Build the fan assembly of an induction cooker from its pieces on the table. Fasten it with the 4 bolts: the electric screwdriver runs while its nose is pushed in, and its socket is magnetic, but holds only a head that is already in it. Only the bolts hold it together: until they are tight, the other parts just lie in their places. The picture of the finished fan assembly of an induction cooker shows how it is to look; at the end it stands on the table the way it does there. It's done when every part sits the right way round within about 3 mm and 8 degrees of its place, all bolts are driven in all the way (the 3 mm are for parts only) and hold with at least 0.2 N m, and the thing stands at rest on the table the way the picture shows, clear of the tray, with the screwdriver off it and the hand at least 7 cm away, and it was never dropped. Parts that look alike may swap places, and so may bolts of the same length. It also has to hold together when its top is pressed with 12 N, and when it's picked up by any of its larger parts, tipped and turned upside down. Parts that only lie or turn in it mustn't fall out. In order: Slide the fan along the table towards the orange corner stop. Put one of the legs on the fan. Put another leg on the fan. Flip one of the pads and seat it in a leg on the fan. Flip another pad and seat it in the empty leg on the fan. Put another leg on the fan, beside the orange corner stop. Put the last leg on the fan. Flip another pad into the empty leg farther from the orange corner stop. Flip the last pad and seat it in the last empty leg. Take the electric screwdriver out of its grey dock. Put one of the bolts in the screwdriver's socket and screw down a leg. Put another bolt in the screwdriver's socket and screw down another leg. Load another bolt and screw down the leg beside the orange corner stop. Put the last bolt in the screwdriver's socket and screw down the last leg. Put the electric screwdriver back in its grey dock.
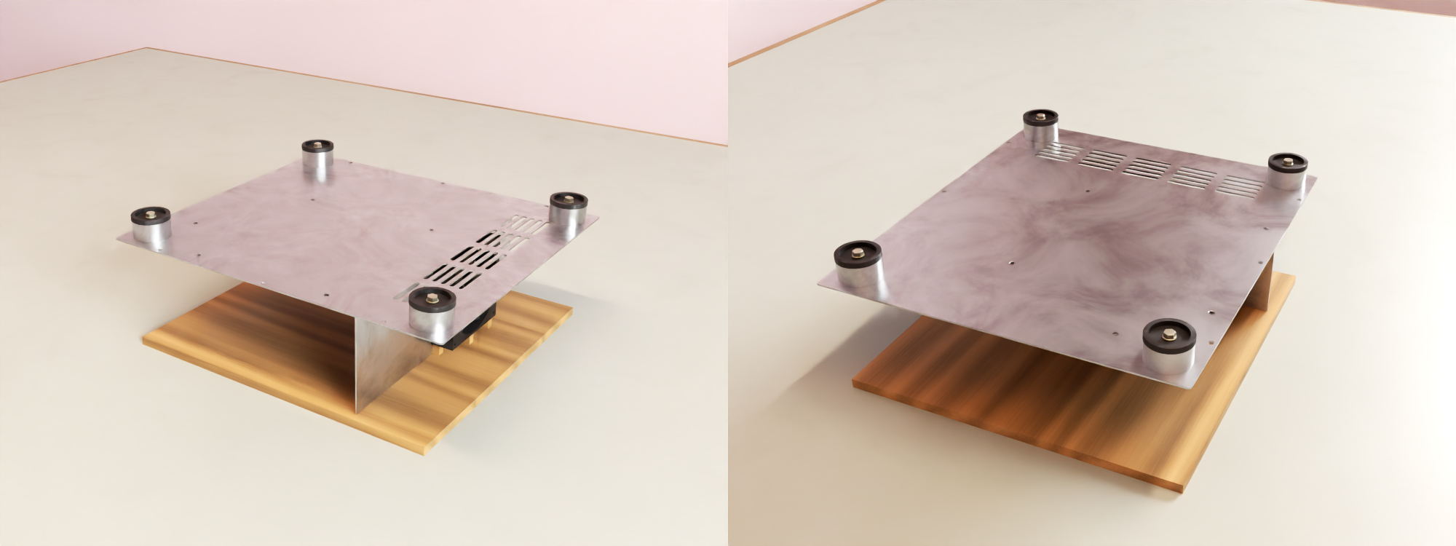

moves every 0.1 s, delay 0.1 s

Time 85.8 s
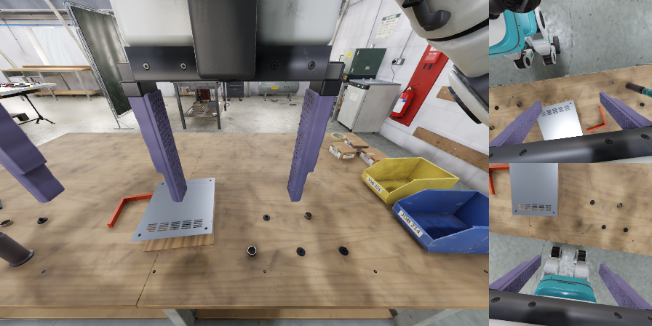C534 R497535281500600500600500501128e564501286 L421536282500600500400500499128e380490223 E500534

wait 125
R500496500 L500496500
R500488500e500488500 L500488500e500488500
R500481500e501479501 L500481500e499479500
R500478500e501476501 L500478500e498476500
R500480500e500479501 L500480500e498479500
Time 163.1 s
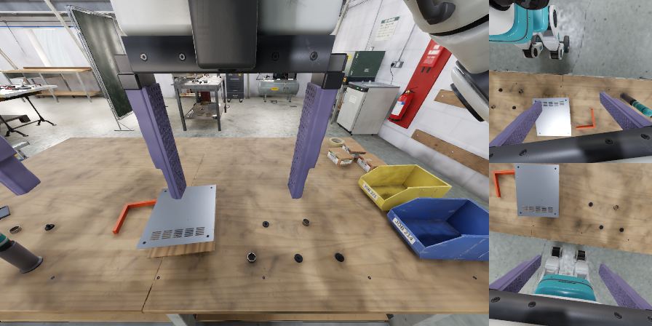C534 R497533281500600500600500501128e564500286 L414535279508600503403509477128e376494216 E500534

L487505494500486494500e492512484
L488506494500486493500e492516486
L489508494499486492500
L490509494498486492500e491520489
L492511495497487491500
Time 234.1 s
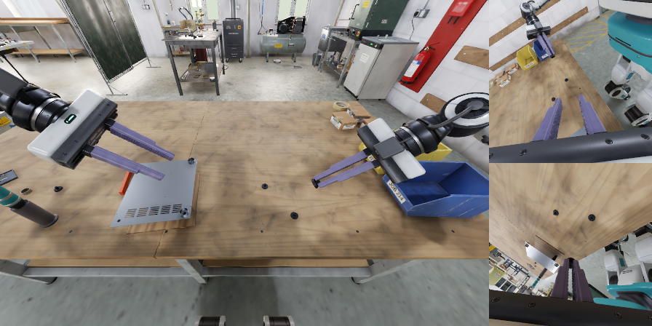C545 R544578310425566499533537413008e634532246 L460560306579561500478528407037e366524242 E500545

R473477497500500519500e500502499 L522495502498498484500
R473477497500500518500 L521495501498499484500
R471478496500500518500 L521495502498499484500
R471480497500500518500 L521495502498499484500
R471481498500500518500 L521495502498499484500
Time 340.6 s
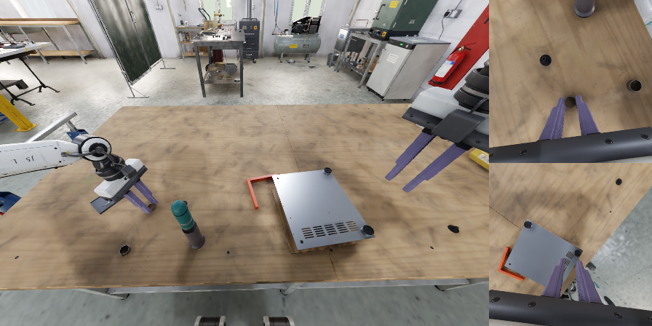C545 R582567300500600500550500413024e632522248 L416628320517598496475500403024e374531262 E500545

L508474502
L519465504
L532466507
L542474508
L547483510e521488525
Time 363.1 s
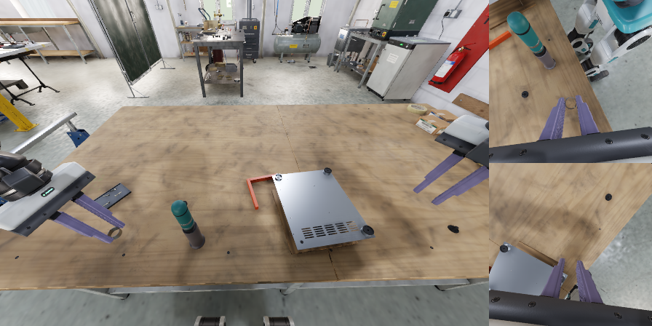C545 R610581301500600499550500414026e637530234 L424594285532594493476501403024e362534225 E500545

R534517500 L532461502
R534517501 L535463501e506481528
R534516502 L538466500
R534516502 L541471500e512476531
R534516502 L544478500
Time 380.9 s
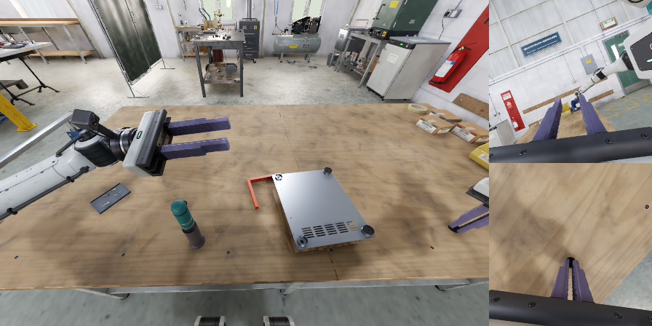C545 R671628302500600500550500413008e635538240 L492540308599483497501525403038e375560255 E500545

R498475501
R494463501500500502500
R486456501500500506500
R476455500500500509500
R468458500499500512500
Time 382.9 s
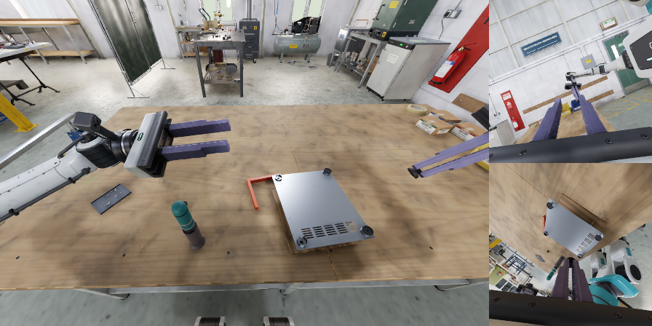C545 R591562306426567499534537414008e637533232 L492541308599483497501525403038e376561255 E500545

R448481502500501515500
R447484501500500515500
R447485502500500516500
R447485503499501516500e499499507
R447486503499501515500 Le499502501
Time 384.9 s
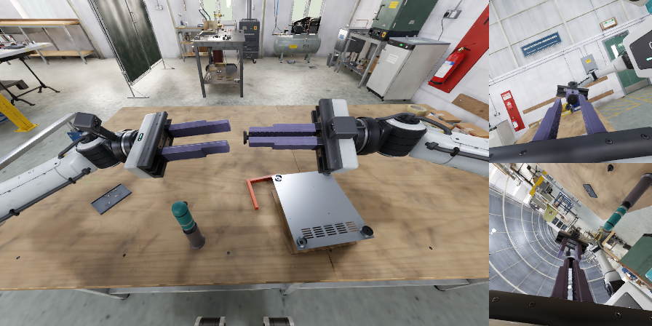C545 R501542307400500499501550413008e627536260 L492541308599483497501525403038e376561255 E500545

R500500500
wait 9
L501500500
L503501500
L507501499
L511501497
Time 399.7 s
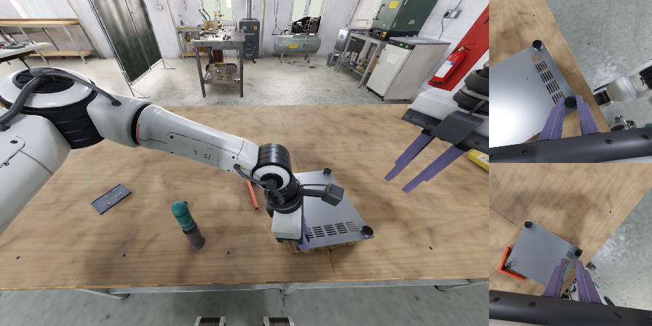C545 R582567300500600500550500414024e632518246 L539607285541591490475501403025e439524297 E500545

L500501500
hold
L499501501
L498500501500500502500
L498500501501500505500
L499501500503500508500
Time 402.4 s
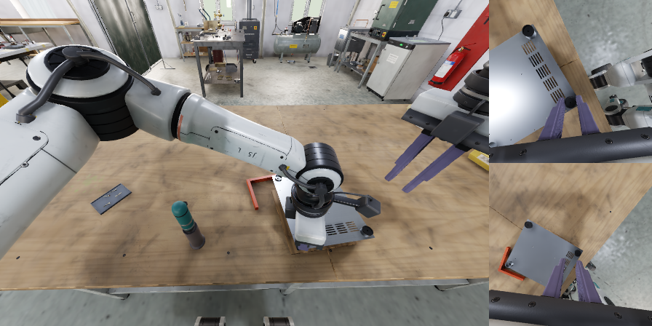C545 R582567300500600500550500414024e632518246 L538608285517599497475501403025e456518294 E500545

hold
hold
hold
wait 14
L500498500
L500495500500499500481
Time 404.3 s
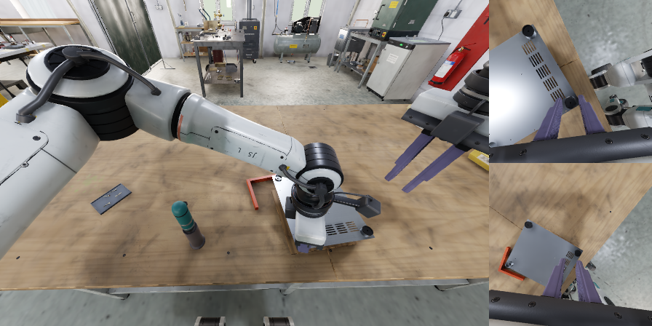C545 R582567300500600500550500414024e632518246 L538608285517599497475501403035e456518294 E500545

L500493500499496501500
L499494500499492502500
L499497500499488502500
L500499500498485503500
L500499500498483503500
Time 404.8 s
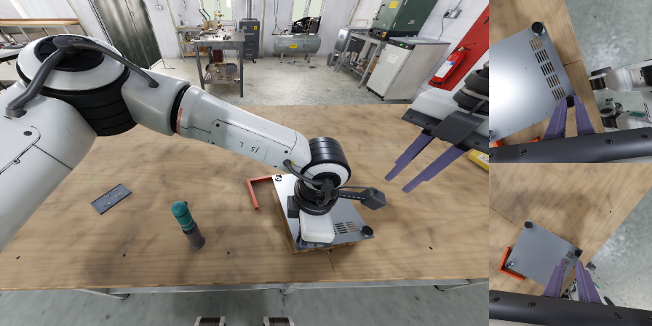C545 R582567300500600500550500414024e632518246 L538606285515599497490499401016e456516294 E500545

L499499500499483503500
L499499500499483503500e508492496
L500499500498483503500
L500499500499484503500
L499499500499484503500
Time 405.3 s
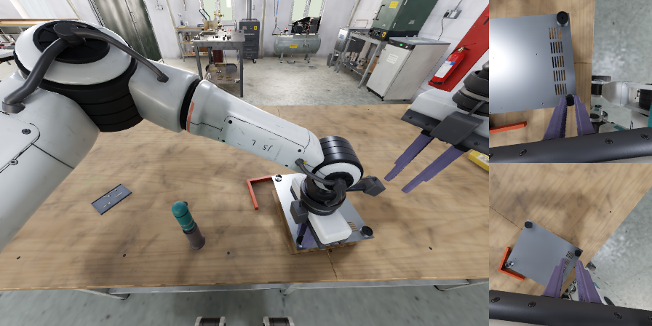C545 R582568300500600500550500414024e632518246 L538605285510600498523496403016e460513292 E500545

L499499500499483503500
L500500501500483503500
L500500501500484503500
L500499500500484503500
L499499500500483502500
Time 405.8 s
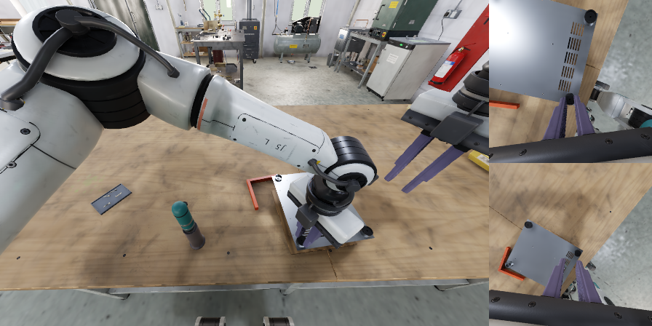C545 R582568300500600500550500414024e632518246 L537605285504600499553497415016e464511290 E500545

L499500500500483502500e503502499
L499500500500484503500e502509502
L500500500500486502500e502510503
L500502500501490501500e501509502
L500503500500495501500
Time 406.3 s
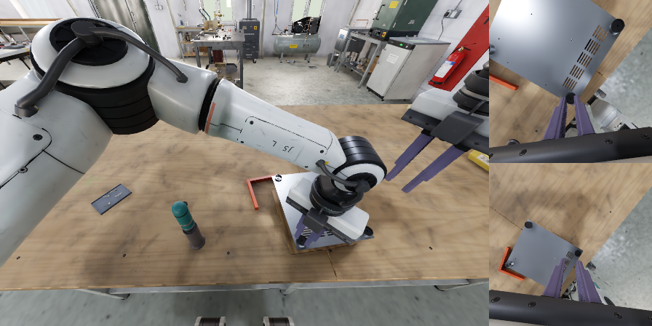C545 R582568300500600500550500414024e632518246 L537605285500600500576500435016e466512290 E500545

L500502500
L500501501
hold
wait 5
L500501500
hold
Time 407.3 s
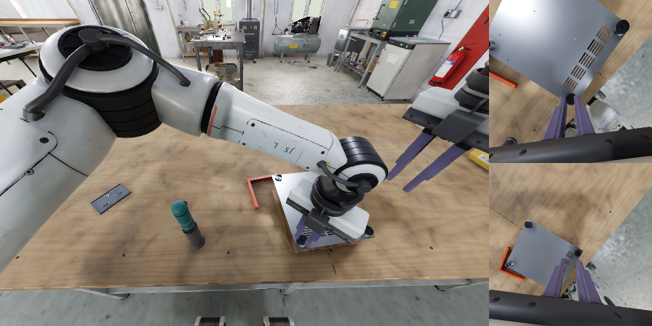C545 R582567300500600500550500414024e632518246 L537605285499600500577500436016e466514290 E500545

L500502500
L500502500
L500502500
L500503500
hold
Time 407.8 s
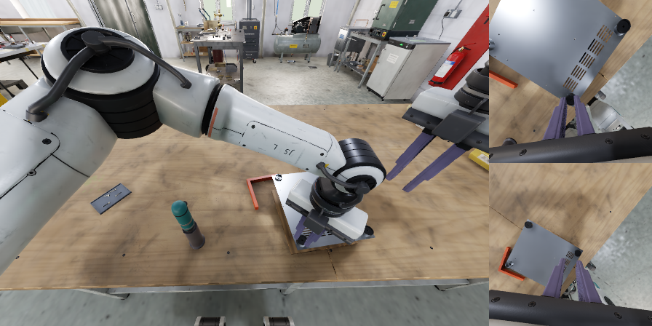C545 R582567300500600500550500414024e632518246 L537606286499600500577500436016e466514290 E500545

L500502500
hold
L500500500
L500499500
L500498500
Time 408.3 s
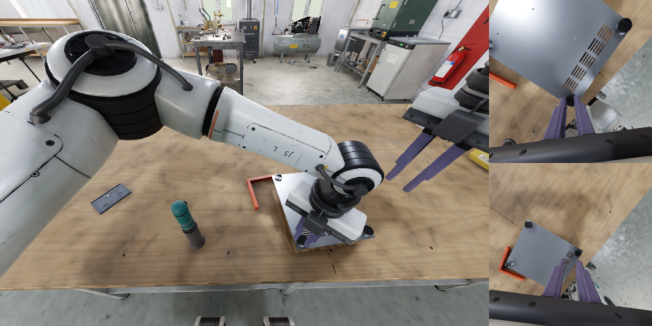C545 R582567300500600500550500414024e632518246 L537607286499600500577500436016e467515290 E500545

L500497500
L500497500
L500497500
hold
L501499500
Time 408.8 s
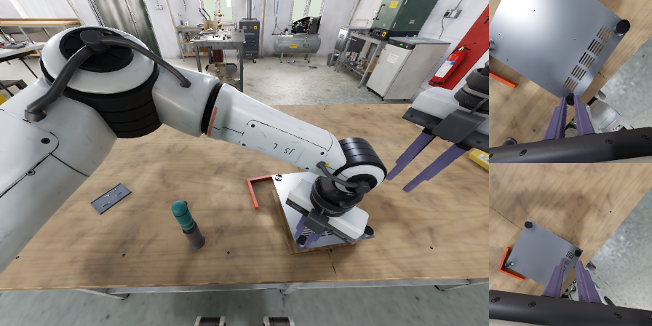C545 R582567300500600500550500414024e632518246 L537605286500600500577500436016e466514290 E500545

L501499500
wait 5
L500500500500500500519
hold
hold
hold
hold
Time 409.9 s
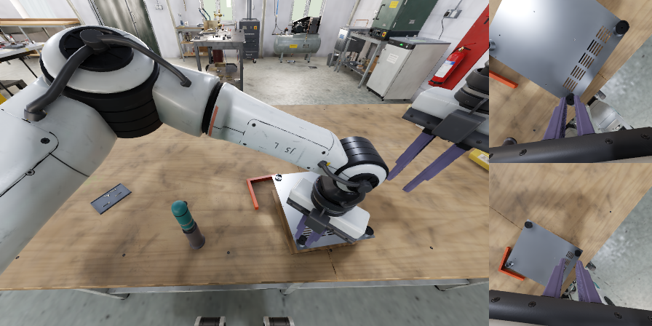C545 R582567300500600500550500414024e632518246 L537605285499600500577500436021e467514290 E500545

hold
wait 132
L500497500
L499491500500500500490
L497482503
L492474507
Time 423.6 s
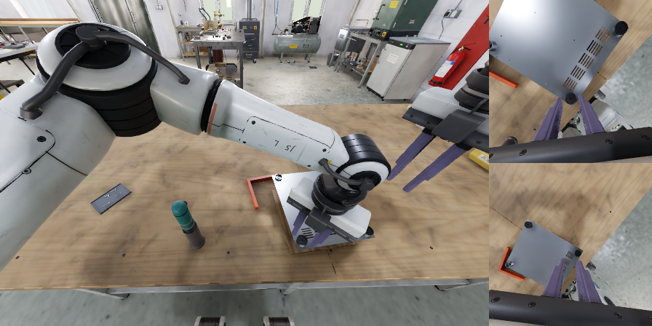C545 R582567300500600500550500414024e632518246 L537603286499600500577500436035e466513290 E500545

L481469514
L471469522500501500500
L465474526
L462480527500501500500
L461486525
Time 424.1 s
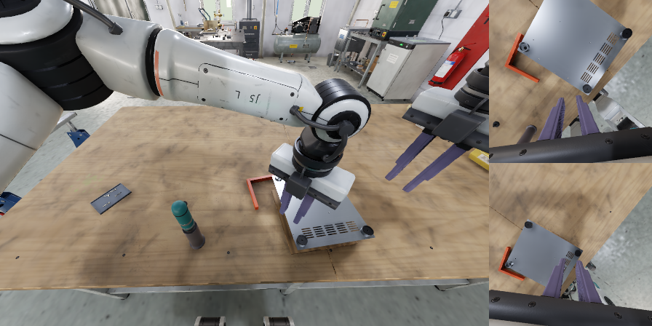C545 R582567300500600500550500414024e632518246 L525588295500600500577500436025e451505291 E500545

L458491524500501501500
L455497523500502501500
L453503520
L453510516500501501500
L454515513500501501500
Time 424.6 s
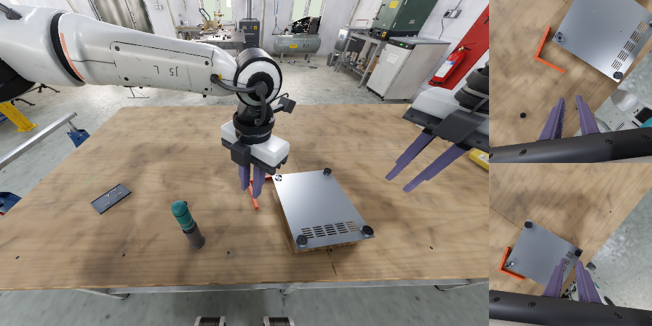C545 R582567300500600500550500414024e632518246 L501584308500600500575500434025e428505291 E500545

L455518511
L455521510500501501500
L457523510500502500500e468511491
L458524510
L458525508500501501500
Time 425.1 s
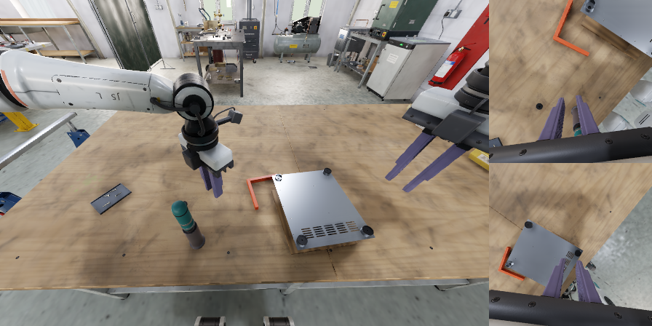C545 R582567300500600500550500414024e632518246 L476595314500600500573500432025e407512287 E500545

L457525507500501501500
L457524507500501500500
L457522508500501500500
L460517509
L466511509e485504488
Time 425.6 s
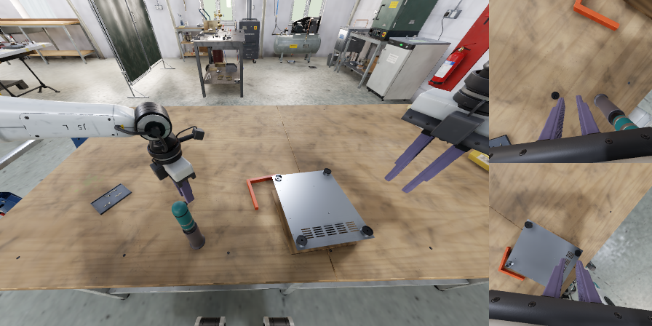C545 R582567300500600500550500414024e632518246 L452609318500600500572500430025e391520279 E500545

L476506507
L487502505
L494501502
L498500500500501501500
hold
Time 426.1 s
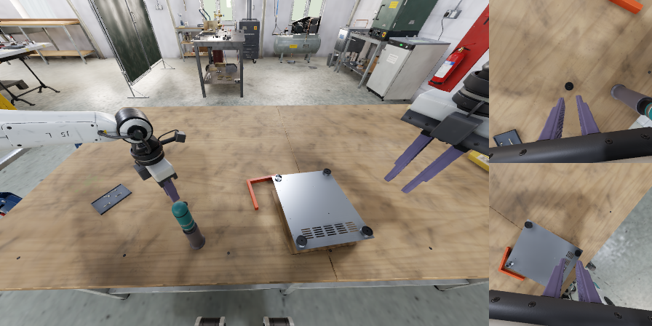C545 R582568300500600500550500414024e632518246 L440612321500600500572500430025e386522275 E500545

L501500500500500500500
hold
hold
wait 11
L501503502
L502508504
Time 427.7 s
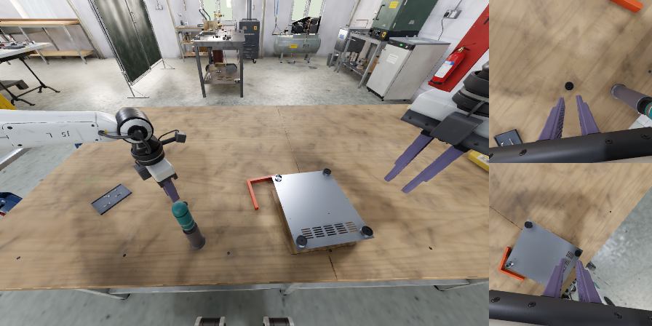C545 R582568300500600500550500414024e632518246 L441612321500600500571500430025e386522275 E500545

L505515506
L507520507
L506522506
L503522505
L502519502
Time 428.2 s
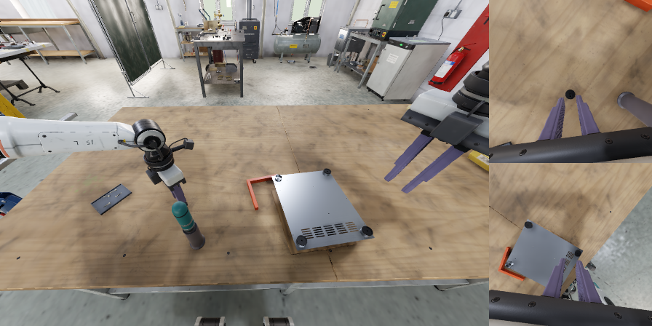C545 R582568300500600500550500414024e632518246 L443622325499600500571500430025e390526279 E500545

L501516500
L501511500
L500508500
L500505500
L500503500
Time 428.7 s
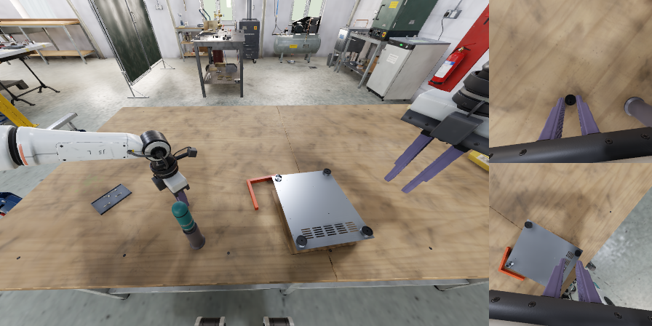C545 R582568300500600500550500414024e632518246 L443629325500600500571500430025e391530281 E500545

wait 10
L500500500500500500474
hold
hold
hold
hold
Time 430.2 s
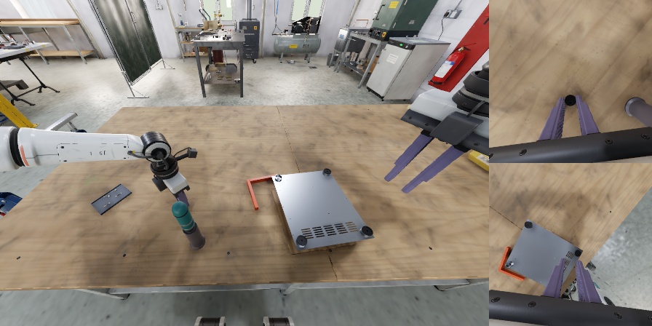C545 R582568300500600500550500414024e632518246 L444630325500600500571500430014e391531281 E500545

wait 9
R499500500500500500514
R494500501 L500497500
R488499502500500502500 L500494500
R482499502500501506500 L500488500
R477499503500502511500 L501481500500500499500
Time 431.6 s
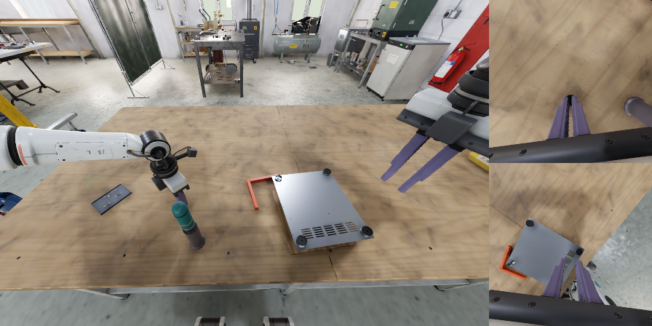C545 R580568301499600500550501414031e631517248 L443628325500600500571500430007e391530281 E500545

R476499503500502514500 L504471499500501495500
R476499502500503516500 L507465498500502489500e484488484
R476499502499503516500e503505493 L510467496500502485500
R476498503499502516500 L512471495500503483500
R476497503499502516500 L512473494500503482500
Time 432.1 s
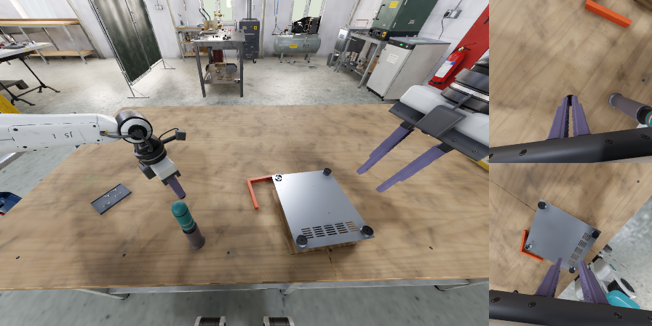C545 R566567302474597500544512411038e632519247 L446612324514599501569491428007e384524274 E500545

R476497503499502516500 L513474494500503482500
R477497503499503516500 L515475494501503483500
R477498503499503517500 L515475494501503483500
R477497504499502517500 L516474494501502482500
R477496504499502516500 L516474494501502482500
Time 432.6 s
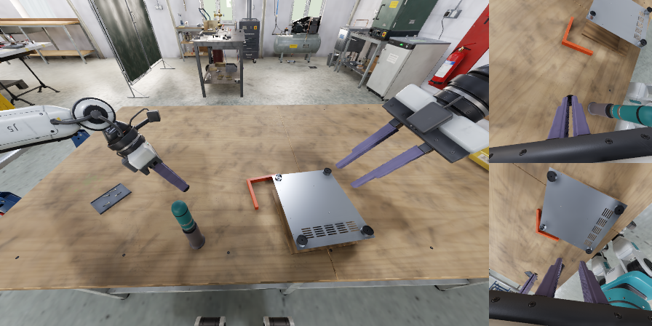C545 R553565304446584500535522409038e633523244 L454597321546589501558471424007e375527263 E500545

R478496504498502516500 L516475493501503483500
R478496503498502516500 L517475493501503482500
R479496502498502516500 L518475493502502482500e493505488
R478495502498502516500 L518475492502502482500
R478496502498502516500 L519475491502502482500
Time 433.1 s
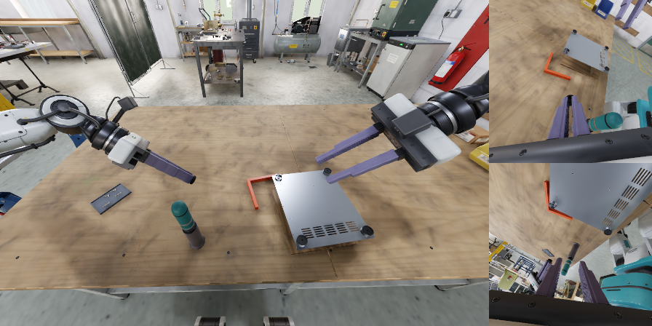C545 R541563305423563499524528407038e634527243 L463583317573568501542456421007e371532255 E500545

R478496502498501516500 L519476491502501482500
R478494502498501516500 L519476492503501482500
R478494502498501516500 L520477492503502482500
R479495501498501516500 L520478493502501483500
R479494501498501516500 L521479494502501483500
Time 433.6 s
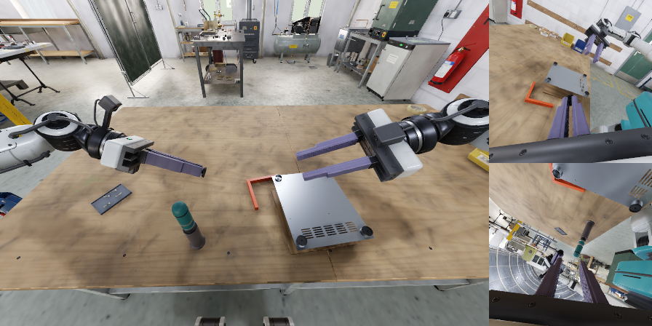C545 R528561306407537499513529405038e634531246 L474570312592540501523449417007e369537251 E500545

R479494501498501516500 L522479493503501482500
R479495501497501516500 L523481493503500482500
R477495501497500515500e494511515 L526483494503500484500
R475496500498500513500 L529485494502500486500e507514512
R476497501499501508500 L526490496501500491500
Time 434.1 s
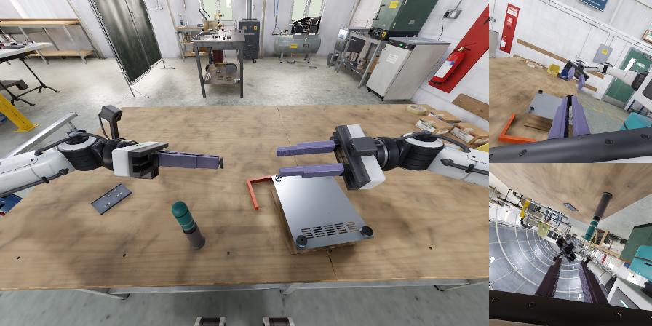C545 R516557307400508499503527404038e631537252 L487559309600509501505449414007e370544253 E500545

R480499500 L522495497501500496500
R487500500500500501500 L515499499
R493500500 L508500501
hold
hold
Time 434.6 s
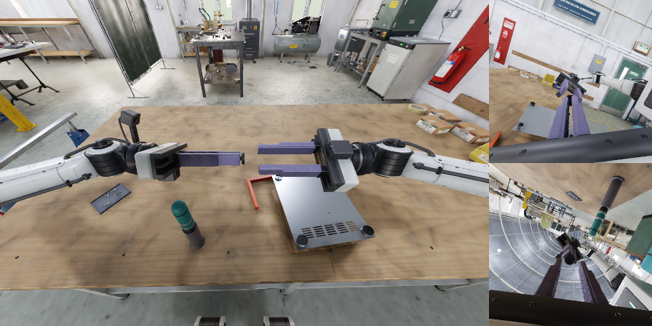C545 R507556307400500499501526403038e628540258 L497556308600500501501450414007e373547258 E500545

L500500500
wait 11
R499500500
R497500500
R495500501
R491500501
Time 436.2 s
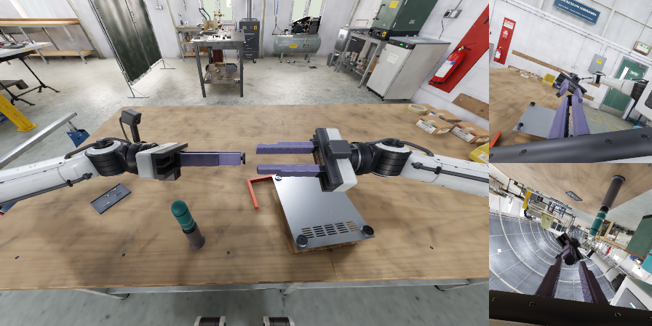C545 R506556307400500499501526403038e628540258 L498556308600500501501450414007e373547259 E500545

R489500501
R490500500
R492500500
R493500500
R494500500
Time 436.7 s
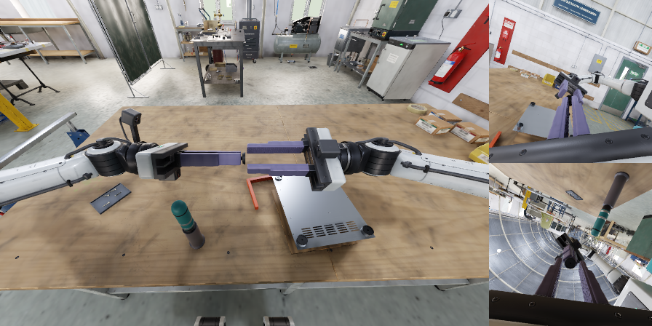C545 R501556307400500499501526403038e626541262 L498556308600500501501450414007e373547259 E500545

hold
R499500500
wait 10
R499500500500500500495
Re499496501
R500500500500500500495
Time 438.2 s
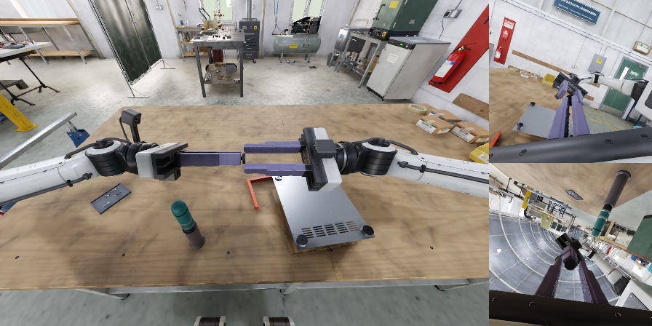C545 R499556308400500499501526403038e625541263 L498556308600500501501450414007e373547259 E500545

R500501500500500500504
R500502500500500500504
R500500501
hold
hold
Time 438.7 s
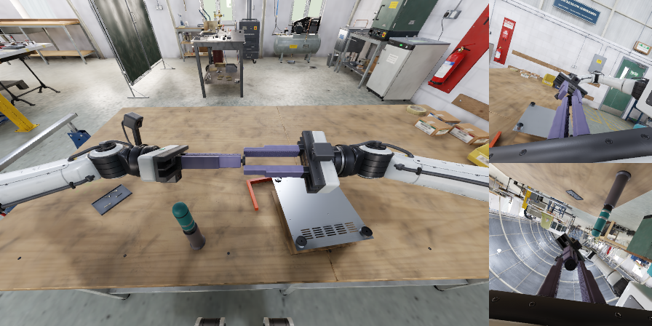C545 R499558308400500499501526404033e625542263 L498557308600500501501450414007e374547259 E500545

hold
hold
hold
R500500500500500500495
hold
R500500500500500500495
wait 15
L500500500500500500516
hold
hold
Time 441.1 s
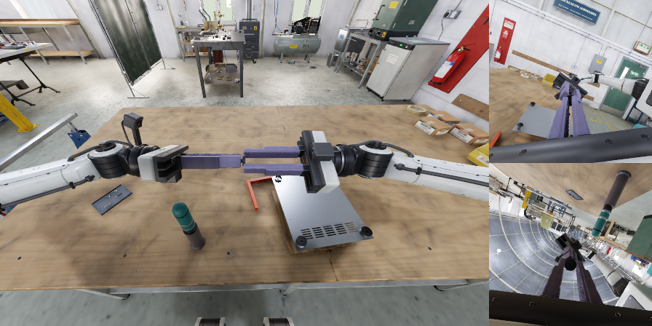C545 R499558308400500499501526404026e625542263 L498557308600500501501450414007e374547258 E500545

hold
hold
hold
R502500500 L498500500
R504500500 L495500501
R509500501500500499500 L490500501500500500486
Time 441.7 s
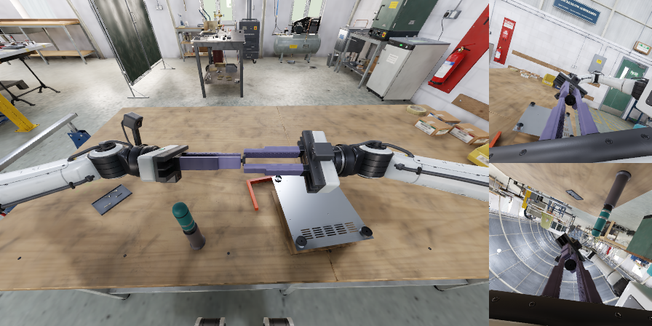C545 R499558308400500499501526404026e625542263 L497557308600500501501450414023e373547258 E500545

R517502502500500498500 L485500501
R520506504500500494500 L475501501500500501500
R518511506500500489500 L462502501499500504500
R515514507500500485500 L454506501498501509500
R513514509500500484500 L454511501497501514500
